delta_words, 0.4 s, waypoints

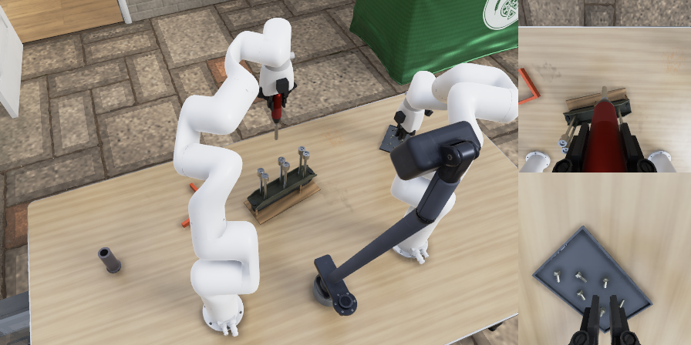R 538 1196 1100, -4 100 -1, 38 0 -93, 11. L 37 906 980, 1 100 0, 94 -1 35, 34. Camera 1256, -2 80 61, 100 2 0

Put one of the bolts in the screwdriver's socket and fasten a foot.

R left 1 down 3 near 1 cw 3 L up 1 tipaway 0 close 34
